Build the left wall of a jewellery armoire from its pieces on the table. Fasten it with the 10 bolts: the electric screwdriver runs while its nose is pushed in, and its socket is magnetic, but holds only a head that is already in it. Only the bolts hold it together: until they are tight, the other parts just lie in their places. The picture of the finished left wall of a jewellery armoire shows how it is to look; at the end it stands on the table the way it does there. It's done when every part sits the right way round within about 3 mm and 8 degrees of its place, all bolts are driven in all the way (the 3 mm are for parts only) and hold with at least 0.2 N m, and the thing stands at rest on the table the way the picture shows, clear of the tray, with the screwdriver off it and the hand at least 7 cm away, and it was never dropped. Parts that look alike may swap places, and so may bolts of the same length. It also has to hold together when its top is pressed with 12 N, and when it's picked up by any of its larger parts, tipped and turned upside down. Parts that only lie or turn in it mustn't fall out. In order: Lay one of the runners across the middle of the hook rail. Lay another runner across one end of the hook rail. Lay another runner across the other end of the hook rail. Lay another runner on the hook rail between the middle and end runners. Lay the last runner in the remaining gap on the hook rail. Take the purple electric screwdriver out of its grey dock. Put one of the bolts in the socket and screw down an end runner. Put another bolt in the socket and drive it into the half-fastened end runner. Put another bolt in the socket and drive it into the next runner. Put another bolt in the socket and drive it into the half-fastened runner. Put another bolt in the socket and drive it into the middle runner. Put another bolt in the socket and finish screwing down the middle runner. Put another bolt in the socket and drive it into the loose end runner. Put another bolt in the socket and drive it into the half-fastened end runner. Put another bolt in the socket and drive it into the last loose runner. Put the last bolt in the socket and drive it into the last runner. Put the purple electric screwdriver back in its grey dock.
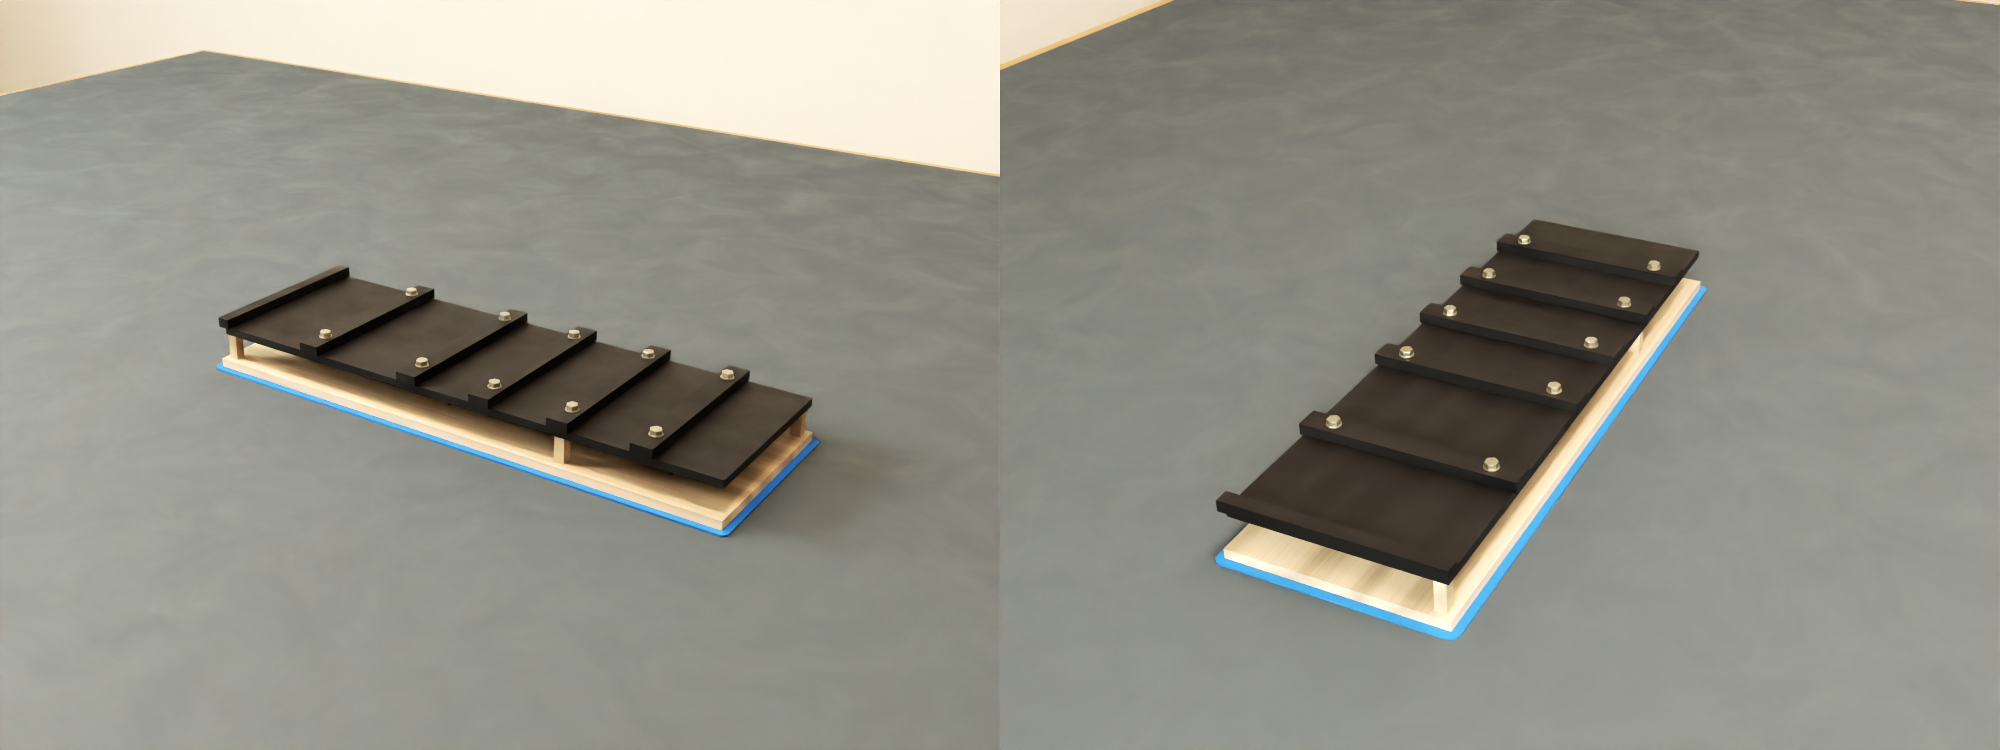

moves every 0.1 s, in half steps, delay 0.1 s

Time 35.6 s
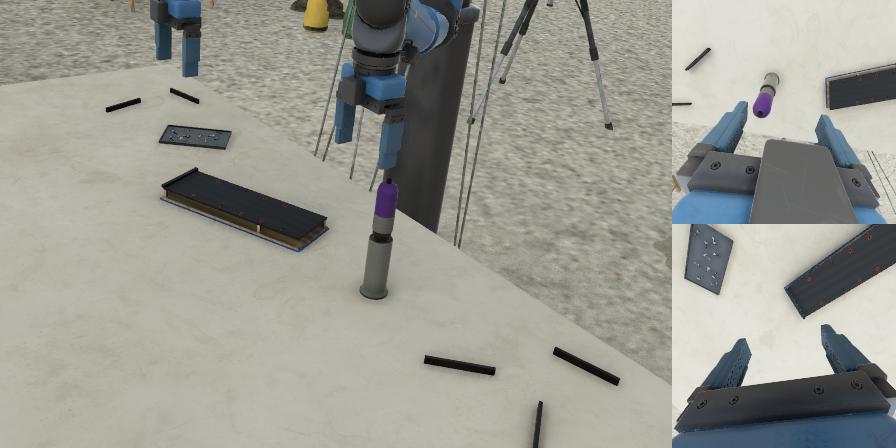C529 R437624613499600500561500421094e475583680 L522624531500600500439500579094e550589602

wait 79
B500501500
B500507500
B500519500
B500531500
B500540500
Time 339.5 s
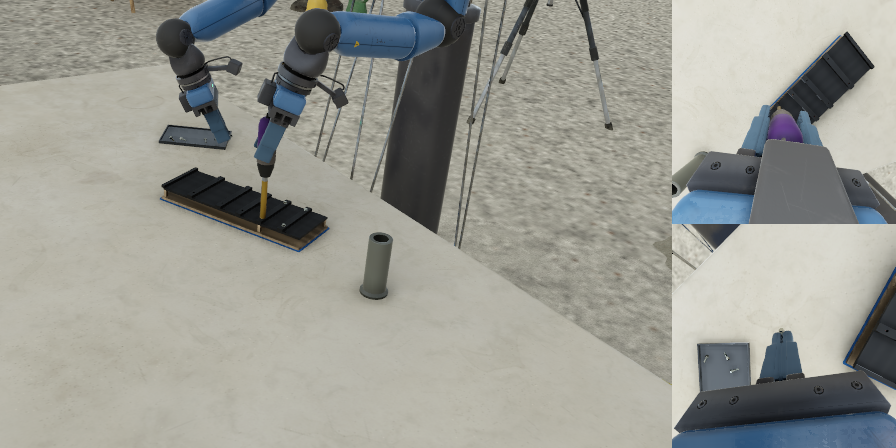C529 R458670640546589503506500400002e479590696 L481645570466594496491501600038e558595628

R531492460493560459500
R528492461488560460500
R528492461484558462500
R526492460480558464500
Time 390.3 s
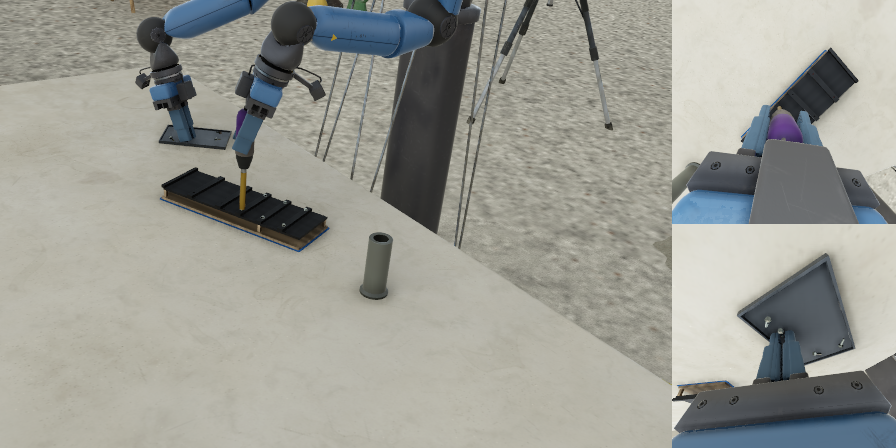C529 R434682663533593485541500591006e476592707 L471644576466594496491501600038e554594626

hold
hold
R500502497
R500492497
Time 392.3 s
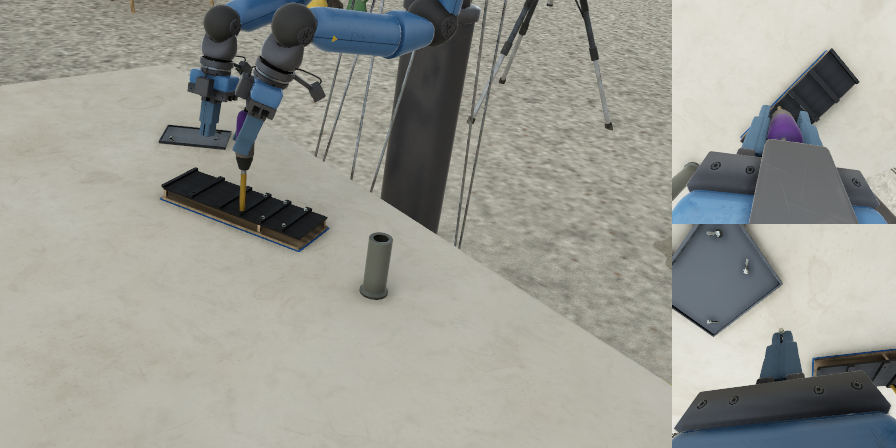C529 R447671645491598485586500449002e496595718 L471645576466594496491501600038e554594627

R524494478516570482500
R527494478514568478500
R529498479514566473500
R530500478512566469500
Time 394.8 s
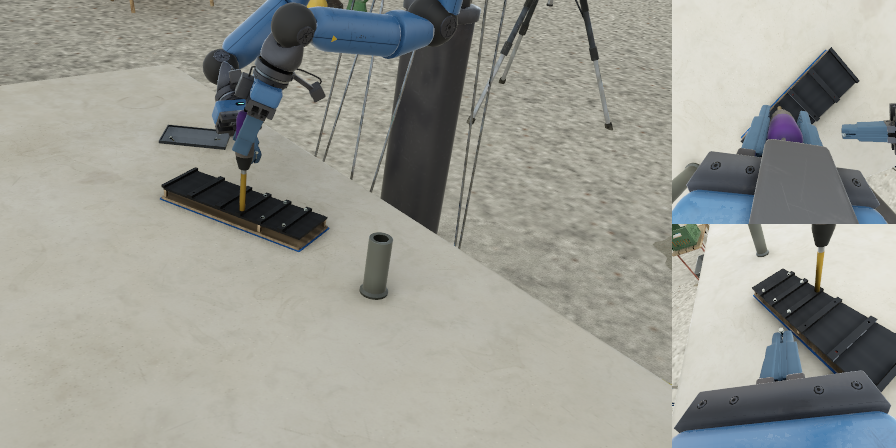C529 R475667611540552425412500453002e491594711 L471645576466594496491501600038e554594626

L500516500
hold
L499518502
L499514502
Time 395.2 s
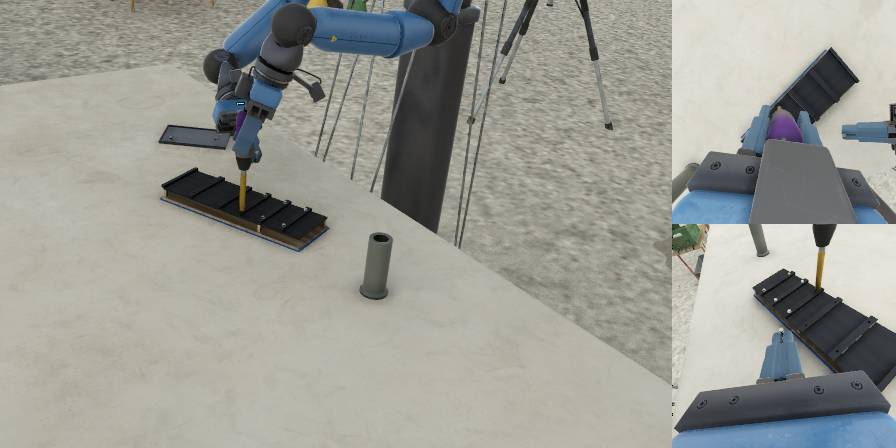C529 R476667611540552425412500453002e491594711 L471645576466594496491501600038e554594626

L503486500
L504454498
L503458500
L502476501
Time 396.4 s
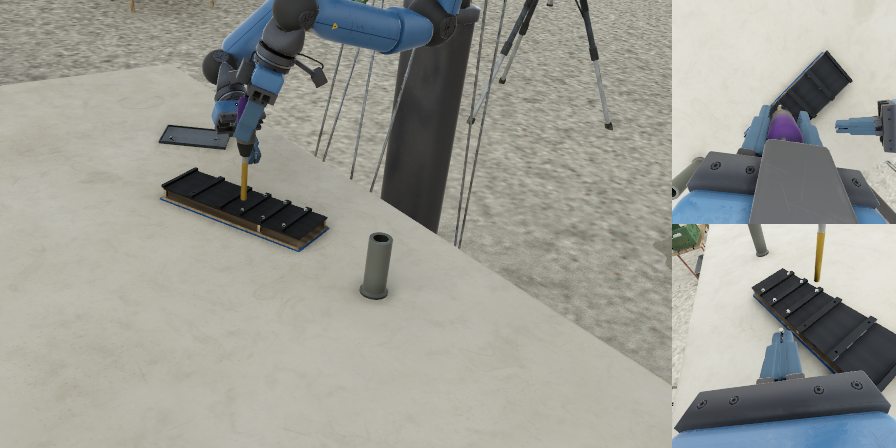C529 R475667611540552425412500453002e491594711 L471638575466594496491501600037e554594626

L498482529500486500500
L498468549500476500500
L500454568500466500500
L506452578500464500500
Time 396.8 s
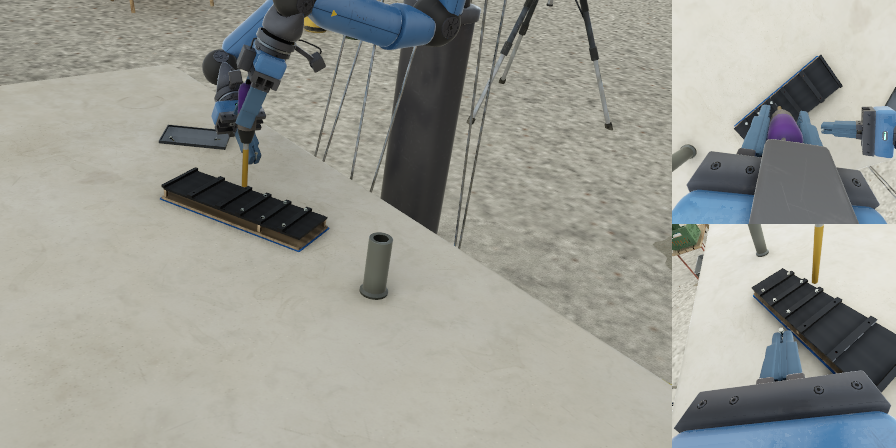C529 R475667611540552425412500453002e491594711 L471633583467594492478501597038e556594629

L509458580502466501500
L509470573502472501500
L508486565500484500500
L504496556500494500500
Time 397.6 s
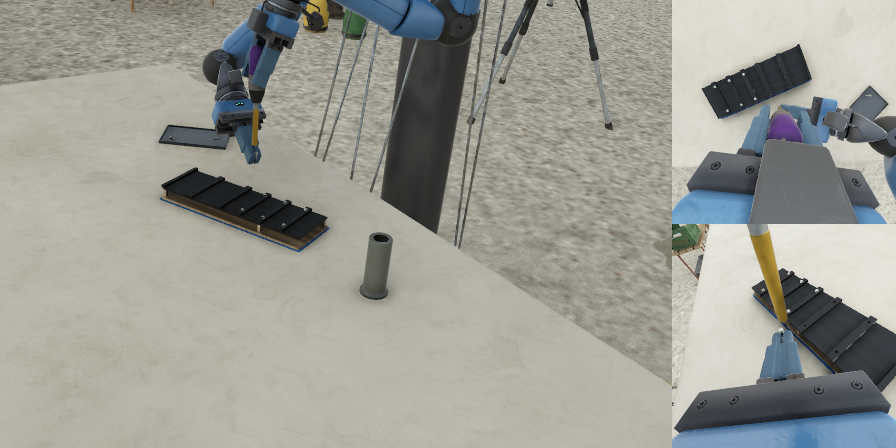C529 R475667611540552425412500453002e491594711 L473626609470594483454501589038e565595634

hold
hold
hold
hold
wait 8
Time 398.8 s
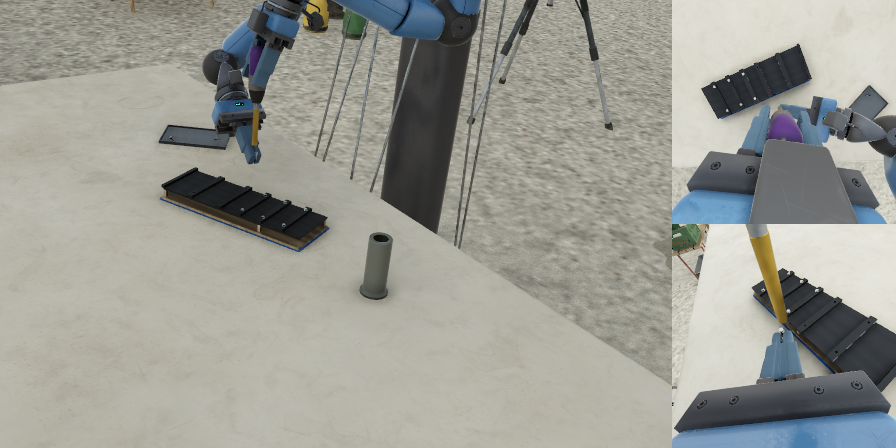C529 R475667611540552425412500453002e491594711 L473626608470594483454501589037e565595634

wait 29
L502498501
L504504505
L505512506
L505514506
L502512504
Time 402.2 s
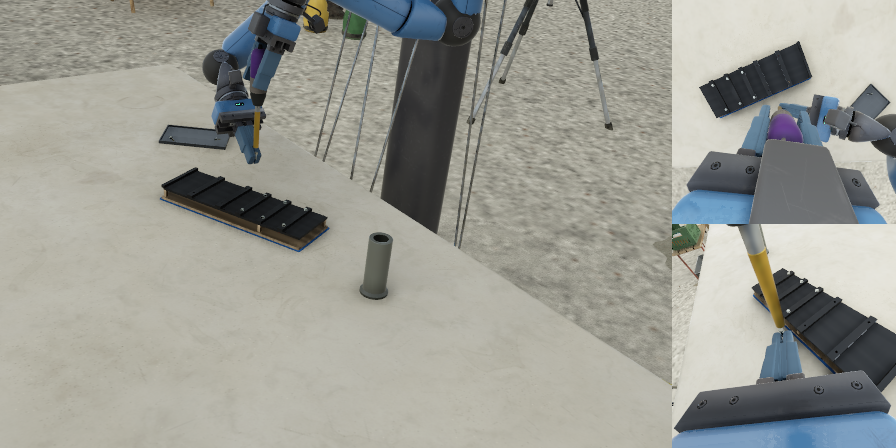C529 R475667611540552425412500453002e491594711 L473628609470594483454501589037e566595634

L502508501
L502506501
hold
L502500501
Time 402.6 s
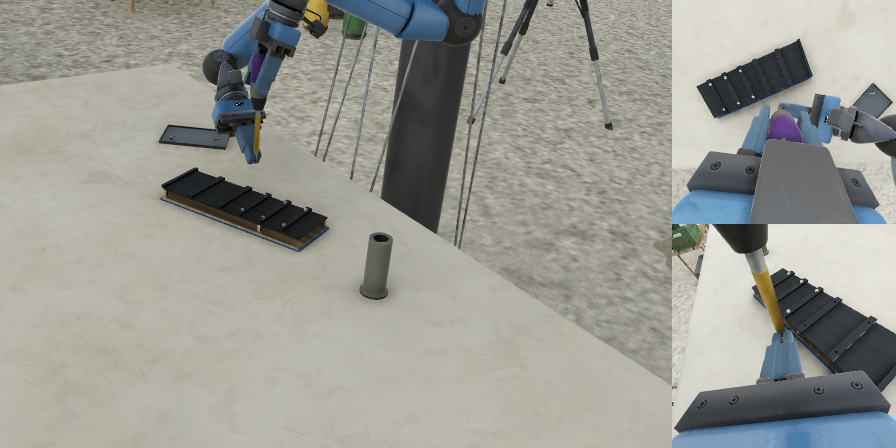C529 R475667611540552425412500453002e491594711 L474630610470594484454501589037e567595634

L503500500
L504500498
L501500498
hold
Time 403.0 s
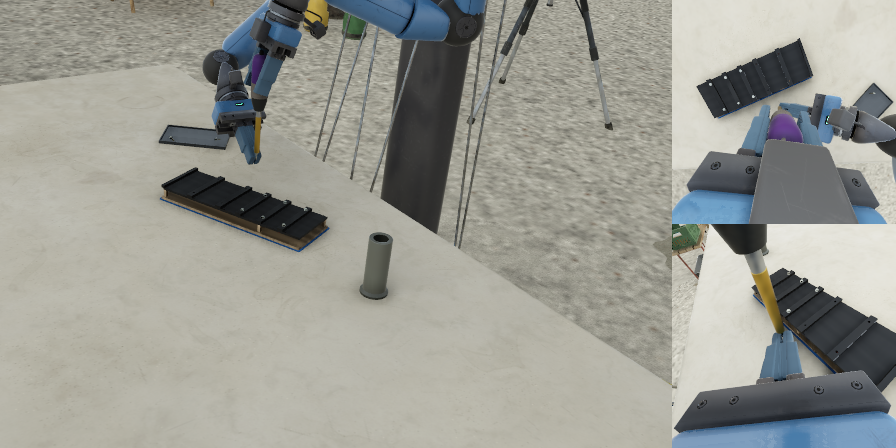C529 R475667611540552425412500453002e491594711 L474630609469594484454501589037e568595635

L497500500
hold
hold
L501498498
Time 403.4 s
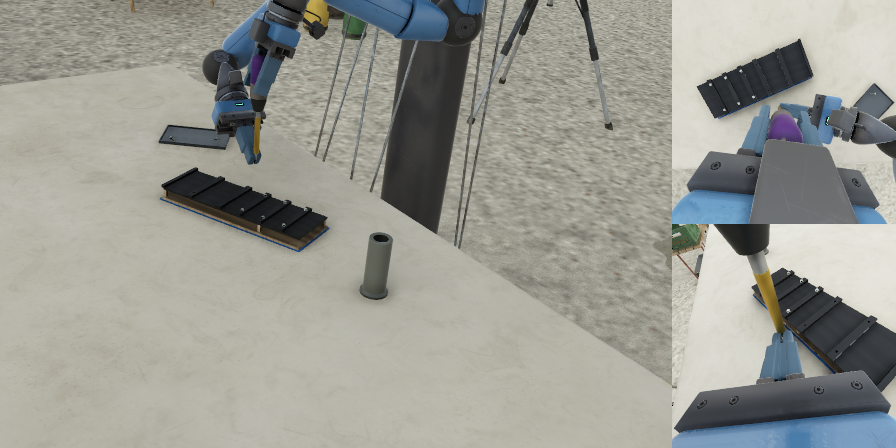C529 R475667611540553425412500453002e491594711 L474630609470594483454501589037e567595634

hold
L503500500
L502500501
L500498503
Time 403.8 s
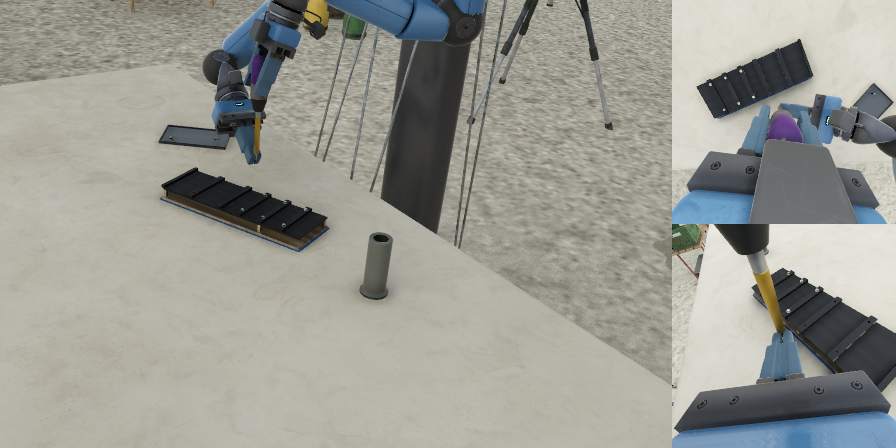C529 R475667611540553425412500453002e491594711 L474630609469594484454501589037e568595635

hold
R499498502500502500500
hold
hold
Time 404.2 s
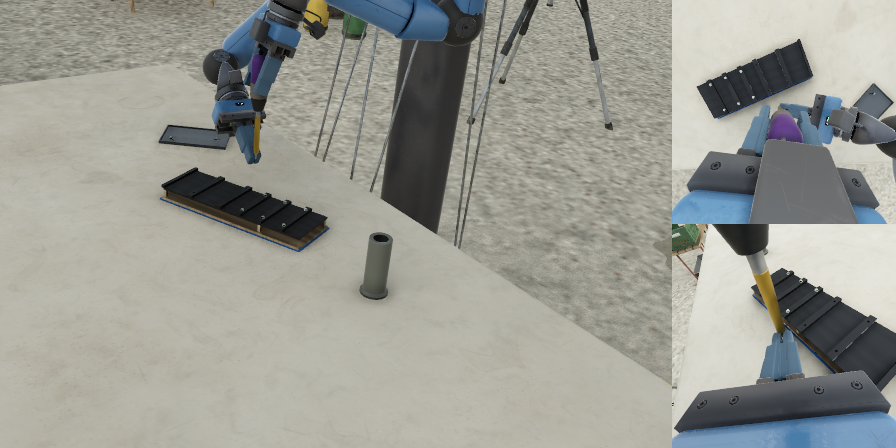C529 R475667611539553425411500454002e491594711 L474630609469594483454501589037e568595635

hold
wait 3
L500500500500506500500
L499500502500518500500
L500500503500528500500
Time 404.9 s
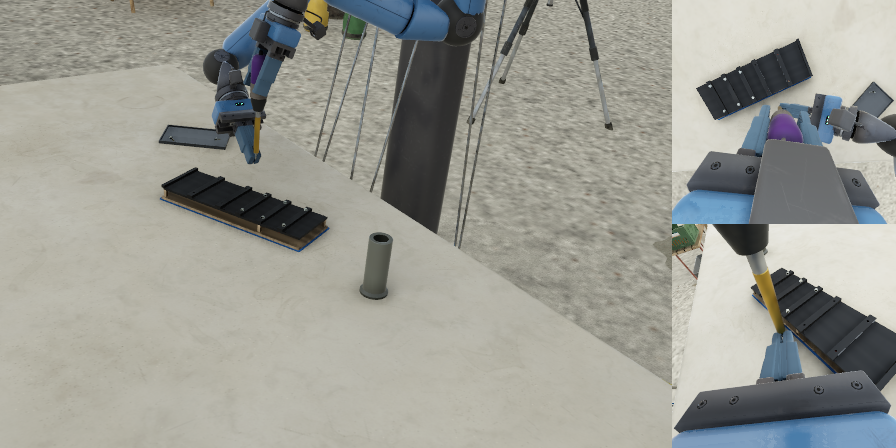C529 R475667611539553425411500454002e491594711 L474630609469594485458501591037e568595635

L500500503500534500500
L499500504500538500500
L501498506500538500500
L501498506500536500500
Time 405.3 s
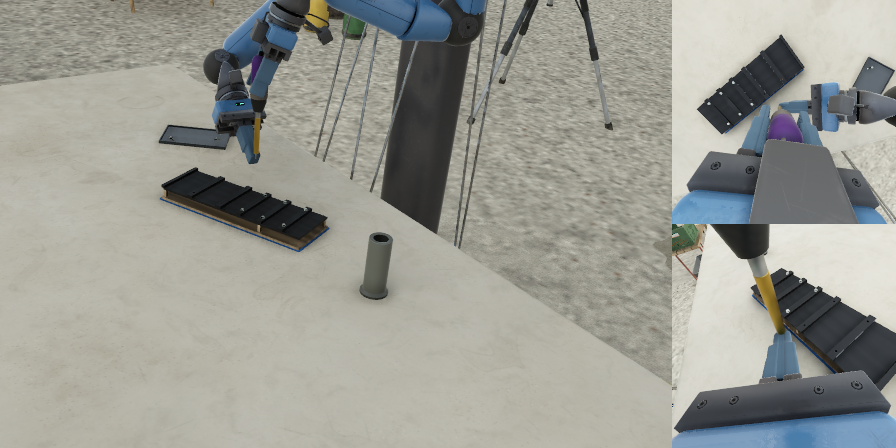C529 R475667611539553424411500454000e492594711 L473631610466594494483501599037e568595635

L502498504500536500500
L502498504500538500500
L500498503500538500500
hold
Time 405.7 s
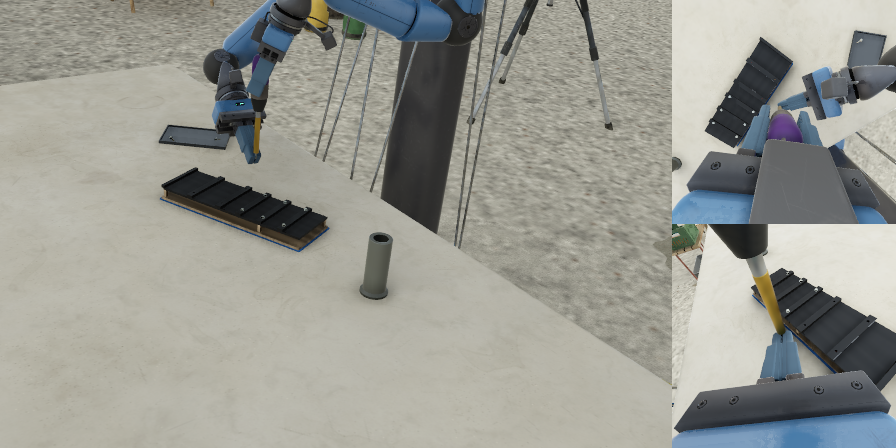C529 R475667611539553425411500454001e491594711 L474631611466594503512501599037e567595635

L498500499500496500500
L498500499500486500500
L500498500
hold
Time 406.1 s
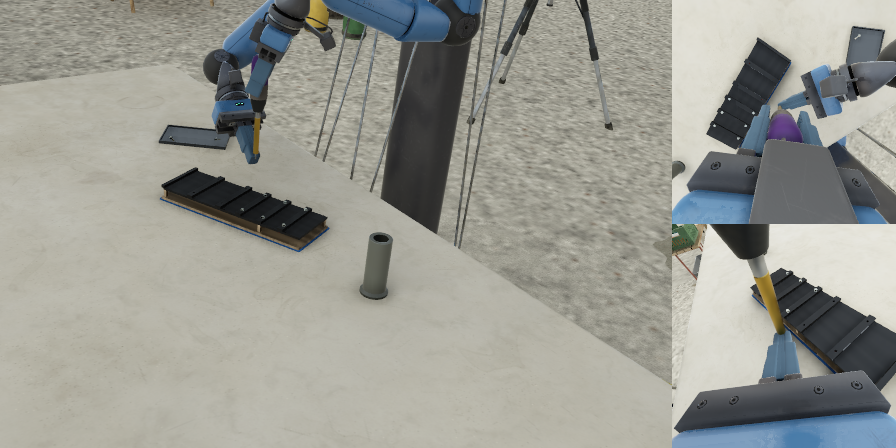C529 R475667611539553424411500454000e491594711 L473631611466594503512501599037e566595635

hold
hold
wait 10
R503500500500500500515
R503500500500500500510
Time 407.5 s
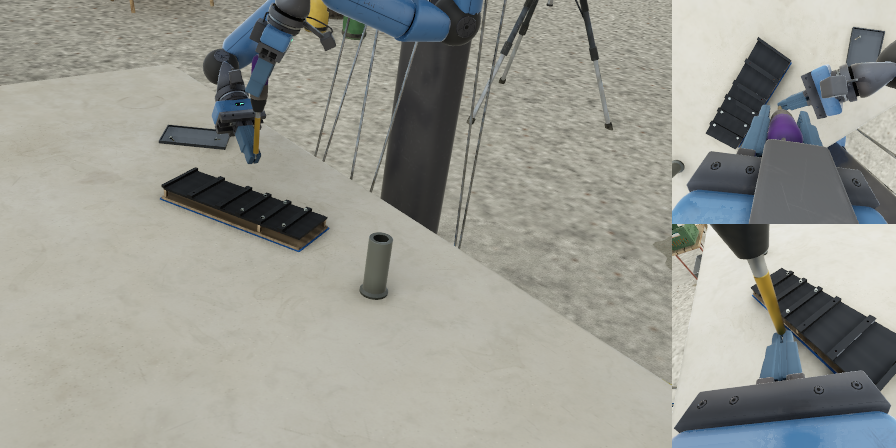C529 R475667611539553425411500454002e491594711 L473631611466594503512501599037e566595635

hold
hold
hold
hold
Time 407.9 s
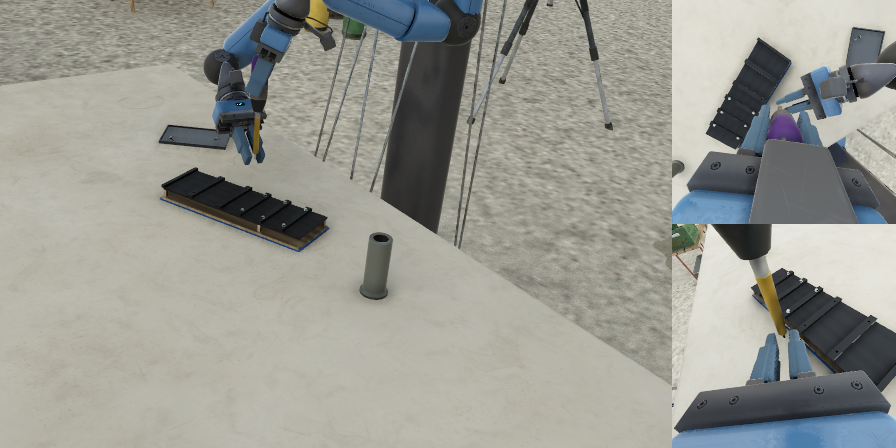C529 R475667611539553425411500454017e491594711 L473631611466594503512501599037e566595635

R496496505
R490488520
R483482538505496504500
R485488559522486514500
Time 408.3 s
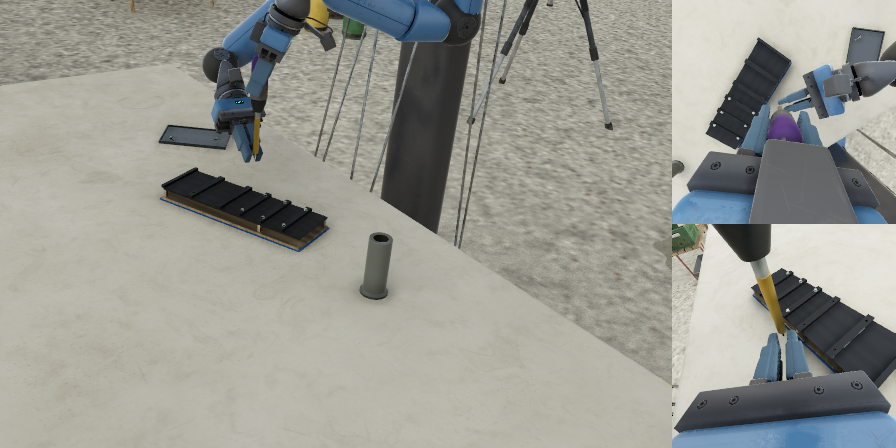C529 R474666613539553425411500454012e492595712 L473631611466594503512501599037e567595635

R487498576539476525503 L496500499500498500500
R492510579550472534500 L476506492500490500500
R497520576553470539500 L457512484500482500500
R496522573551468542500 L439520481500476500500
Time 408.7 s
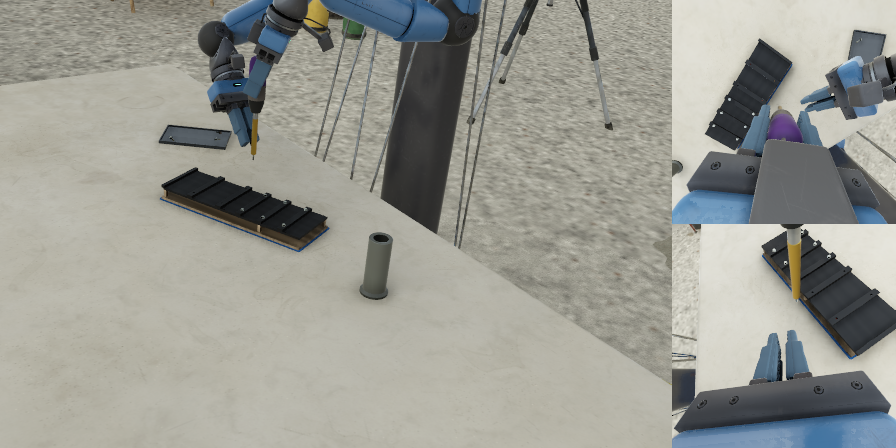C529 R472665628538576447419499441012e496595718 L471632610466594502508500600037e565595634

R495520572549466545496 L432524480500476500500
R495518569544462547500 L443520486499482502500
R493514565539460548500 L462512491
R489510560532454547500 L482504497
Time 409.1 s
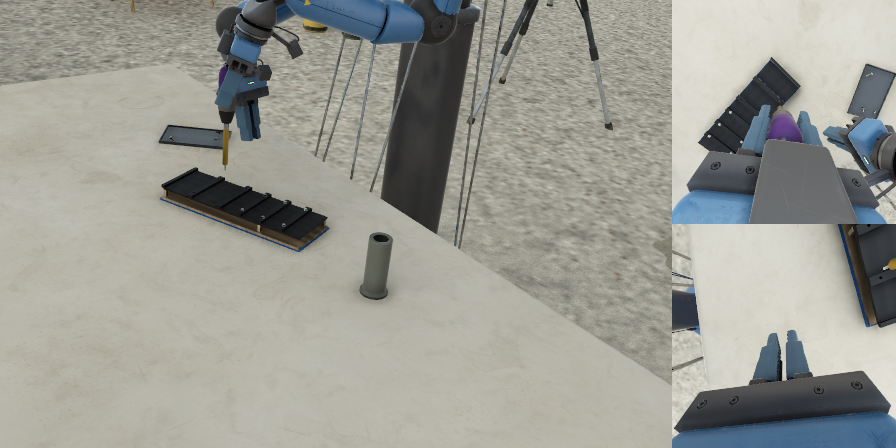C529 R470670643517597486437499422010e498595720 L458637606466594497492501600037e554594631

R485506552523448546500
R484504543517444541500
R486506537512440537500
R485504529506436532500 L500498500
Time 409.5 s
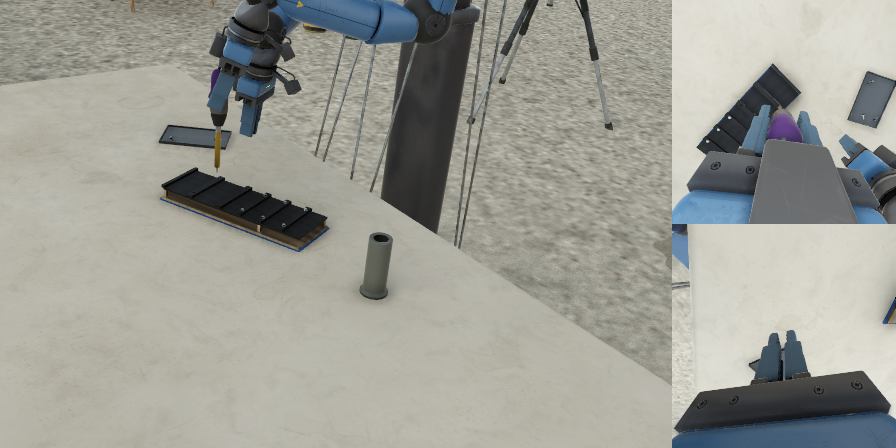C529 R467671655484599504471499404010e499595726 L456638605465594496491501600037e552594630

R483502522502432524500
R486502515498430516500
R488500509497428510500
R489500504498428506500
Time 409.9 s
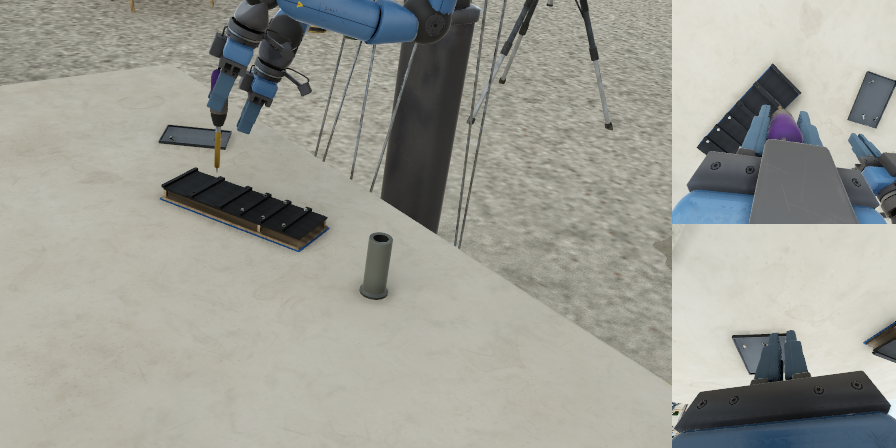C529 R464672659466594492522500402010e502593738 L455638605466594496491501600037e552594630

R489500501499428502500
R490500500499430502500
R493502499499434502500
R494502501500434500500
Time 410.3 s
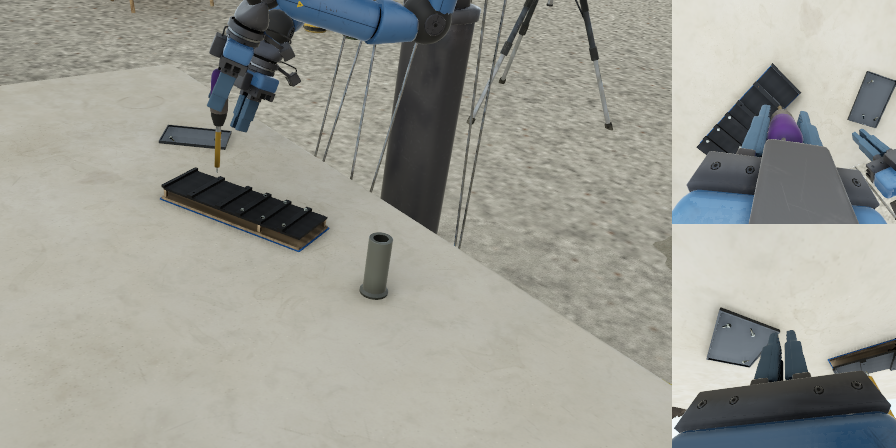C529 R462672660473593474569500428010e508591744 L455638605465594496491501600037e552594630

R495500504500432500500
R495500504500430500500
R496500505502428501500
R496500505502428501500
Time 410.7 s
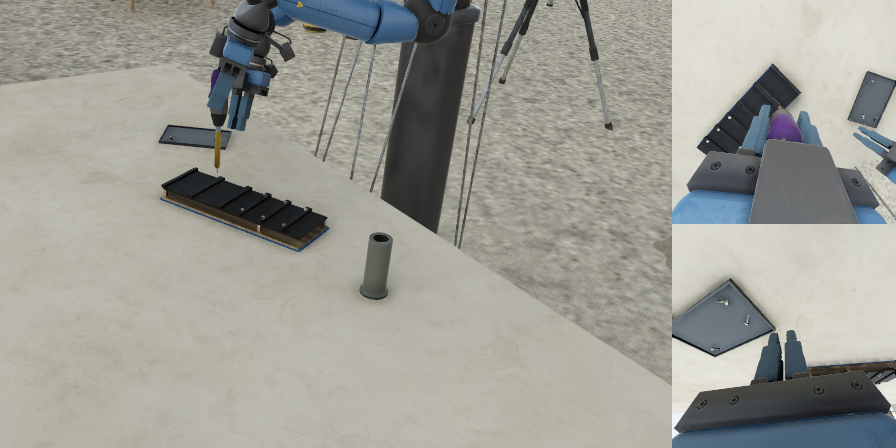C529 R461672661489593464596500471010e514591740 L455638605465594496491501600037e552594630

R495500504500426500500
R494500505500426500500
R492500507500426500500
R494502508500426500500
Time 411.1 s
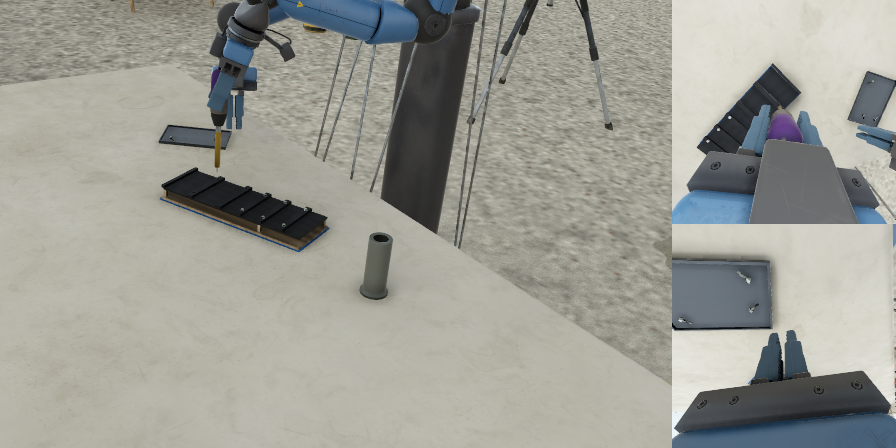C529 R459673662509593464597500525010e512593731 L455638605465594496491501600037e552594630

R495502509500428500500
R494500511502428501500
R491498511502426501500
R491498511500426500500
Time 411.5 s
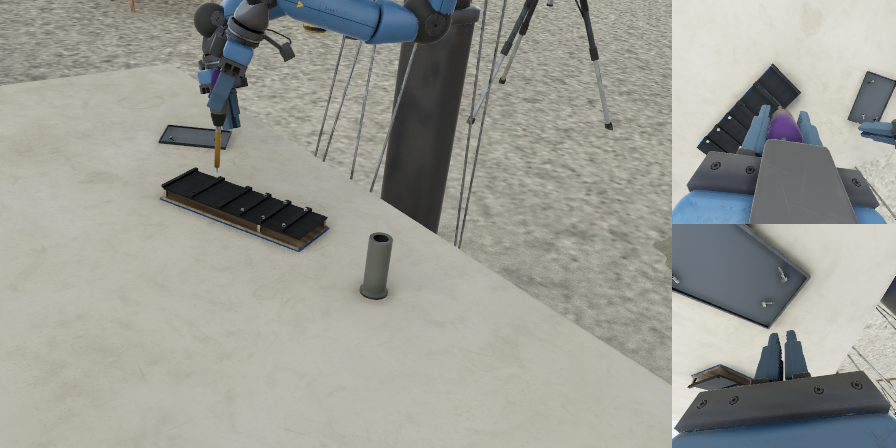C529 R458673664526593475569500572010e504595724 L455638605466594496491501600037e552594630

R491498511500428500500
R491498511500428500500
R491500511500428500500
R490502513500430500500
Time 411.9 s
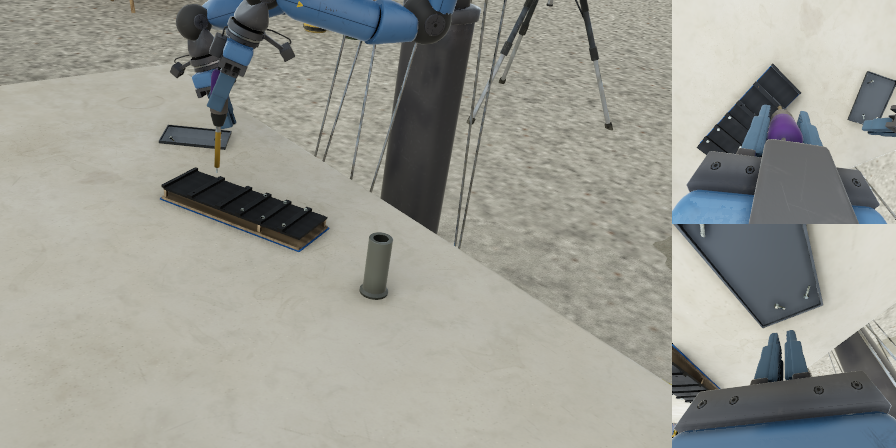C529 R456673666536593493520500598010e495595717 L455638605466594496491501600037e552594630

R489504514500434500500
R490516510500450500500
R494530505500472500500
R499526502
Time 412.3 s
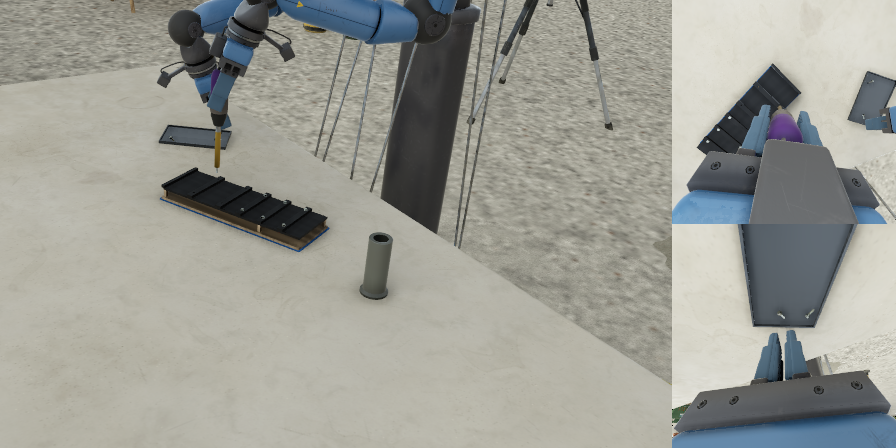C529 R454675669536593510473500596010e489594712 L455638605466594496491501600037e552594630

R500510500499498502500
hold
hold
hold
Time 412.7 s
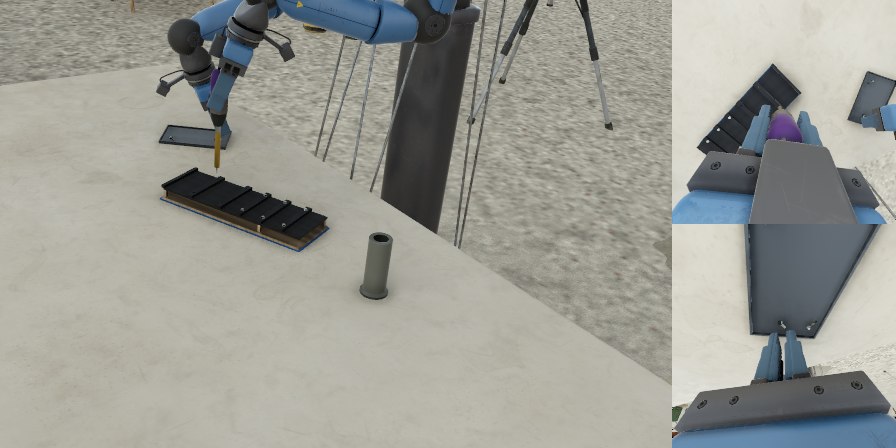C529 R453678669535593511469500595010e488594711 L455638605466594496491501600037e552594630

hold
hold
hold
hold
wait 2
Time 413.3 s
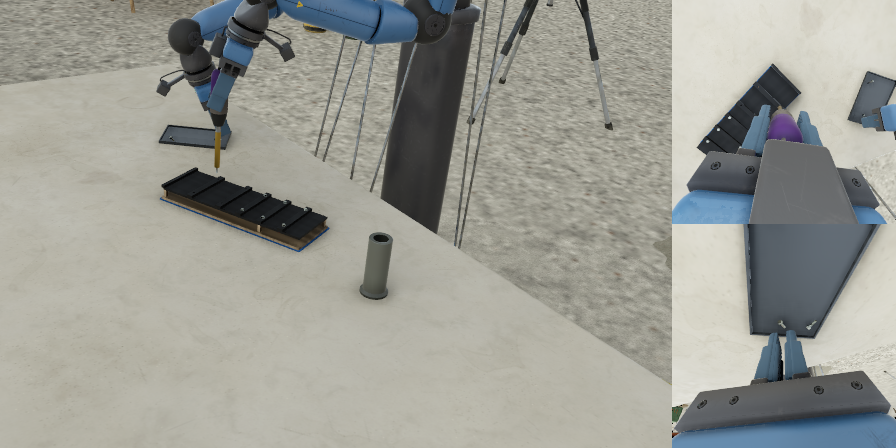C529 R453678669535593511469500595010e488594711 L455638605466594496491501600037e552594630

hold
hold
hold
hold
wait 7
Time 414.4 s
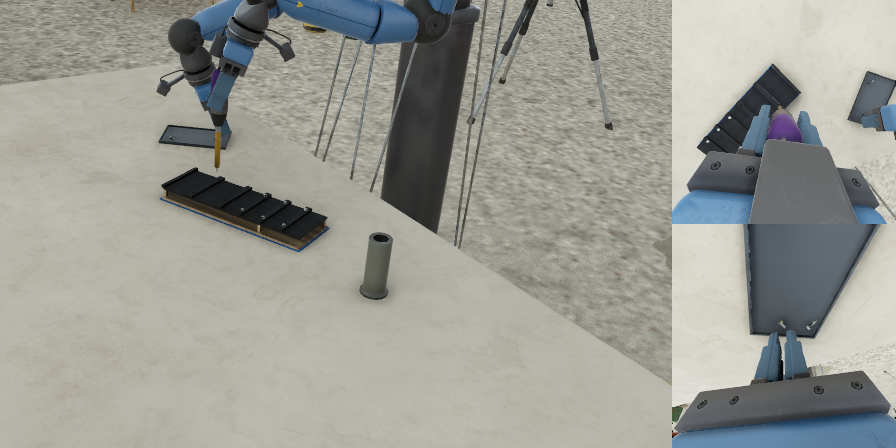C529 R453678669535593511469500595010e488594711 L455638605466594496491501600037e552594630

hold
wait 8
L502500501
L503504502
L505508504
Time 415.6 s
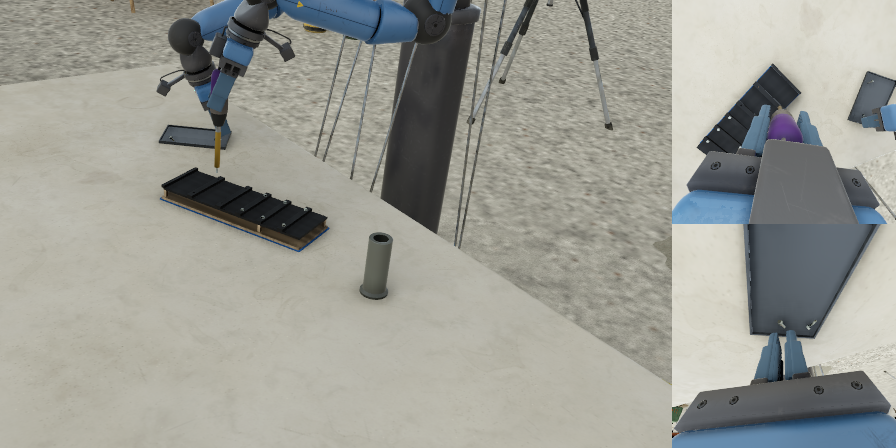C529 R453678669535593511469500595010e488594711 L455638605465594496491501600037e552594630

L505510504500498500500
L504510501
L503506500
L500504500
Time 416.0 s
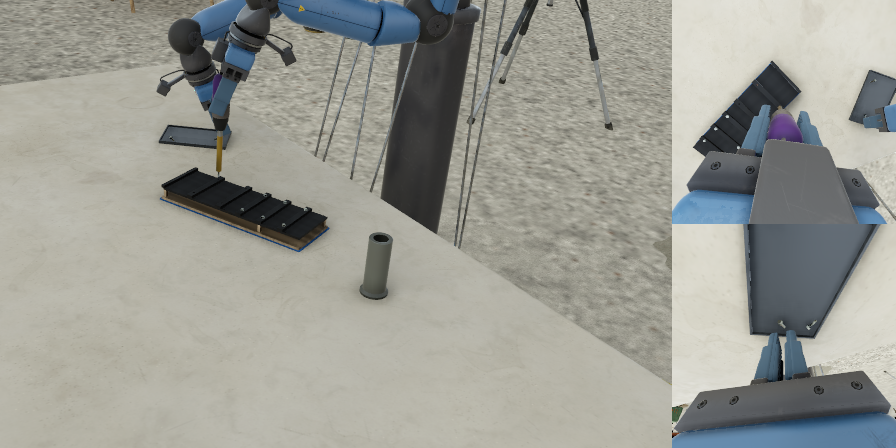C529 R453678669535593511469500595010e488594711 L456640606466594496491501600037e553594631

L500504500
hold
L498502499
L498500499
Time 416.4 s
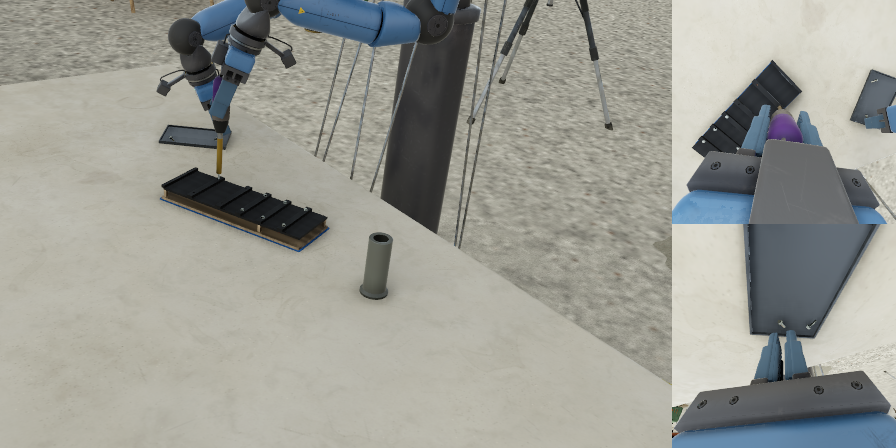C529 R453678669535593511469500595010e488594711 L456641606466594496491501600037e553594631

L500500497
hold
L498500499
L498500499
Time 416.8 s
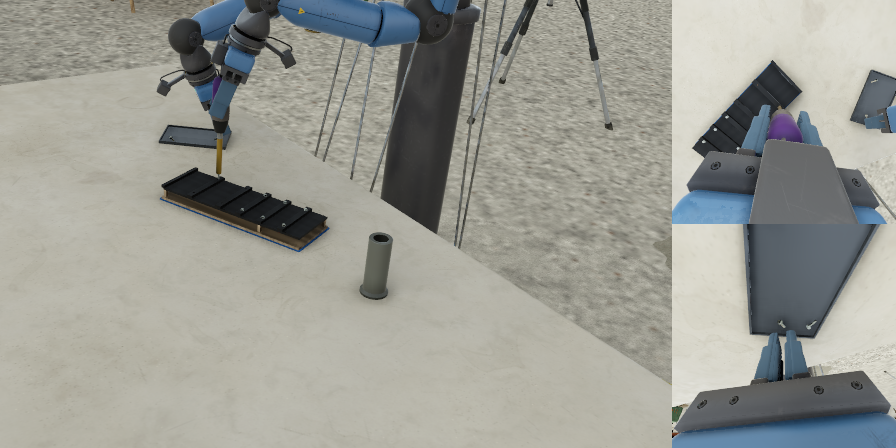C529 R453678669535593511469500595010e488594711 L456641606466594496491500600037e553594630

hold
hold
L502496501
L502498501
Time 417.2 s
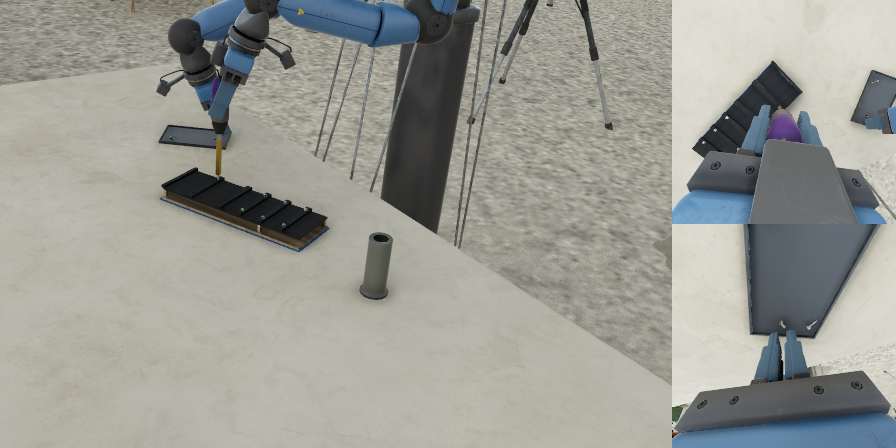C529 R453678669535593511469500595010e488594711 L456642605466594496491501600037e552594630

hold
L502500501
hold
hold
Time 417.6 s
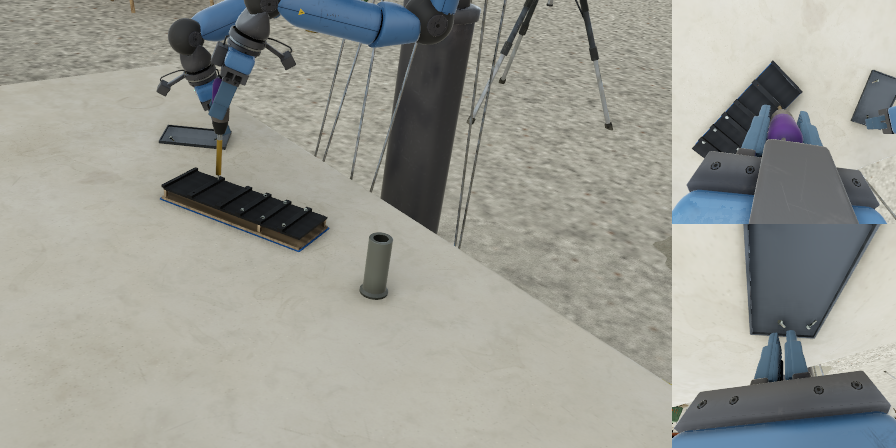C529 R453678669535593511469500595010e488594711 L456642606466594496491501600037e553594631

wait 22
R500500500500498500500
R502502501500492503500 L499500502
R500504503500488503500 L500502500
R500506503499488502500
R499504502498488503500 L502502501
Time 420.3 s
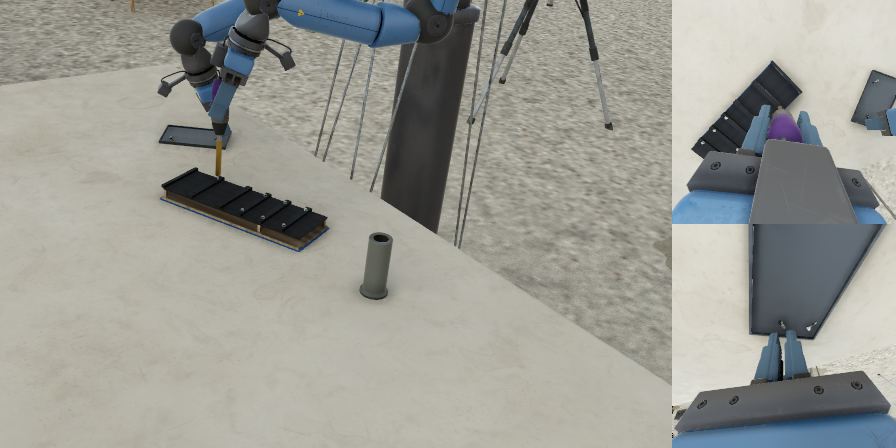C529 R453679669533593513464499593010e489594711 L456642606466594496491501600037e553594631

R499504502499486504500 L502504501
R498506503499486504500 L502504501
R498506503498488503500 L503504500
R500508503499492502500 L502508501
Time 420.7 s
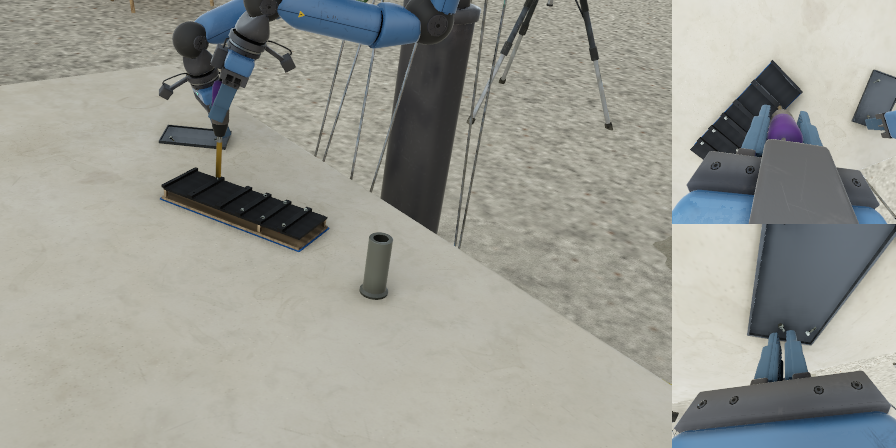C529 R453680669529594515455499589010e489594711 L456643606466594496491501600037e553594631

R500512500 L500512503
R500510500 L498512503
L497512500
L500512497
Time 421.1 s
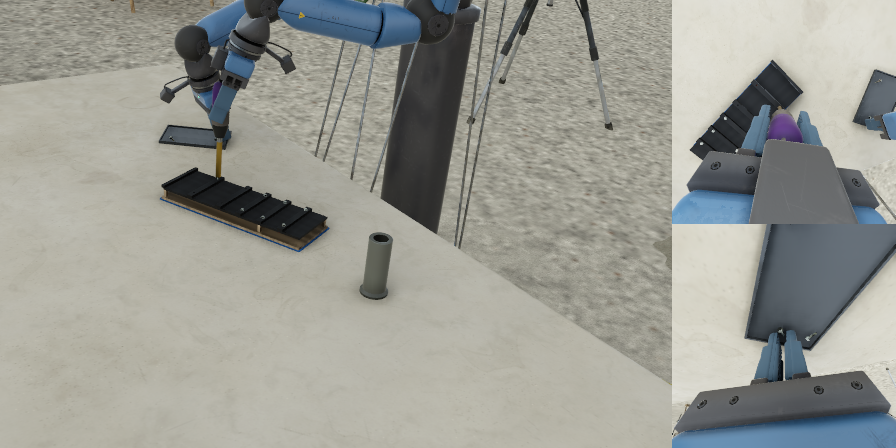C529 R453682670528595516452500588010e489594711 L456644606466594495491502600037e553594631

L503514500
R500502500500500500500
L502516501
hold
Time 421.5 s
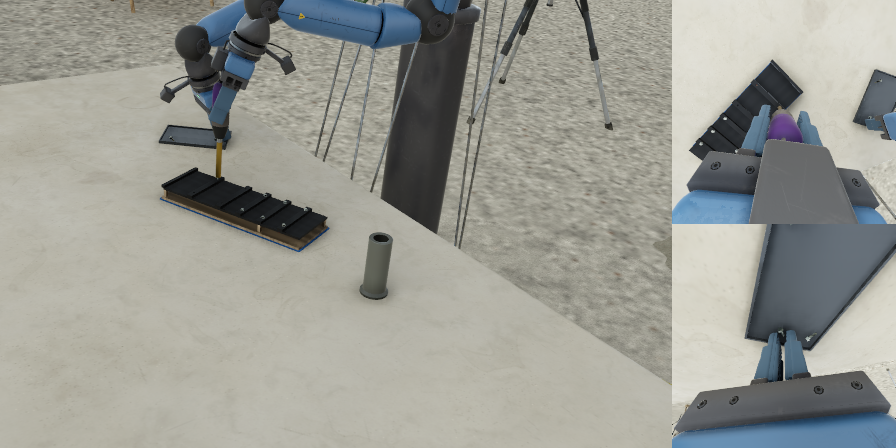C529 R453682670527595515452500588010e489594711 L456644606465594495491501600037e553594631

hold
hold
hold
hold
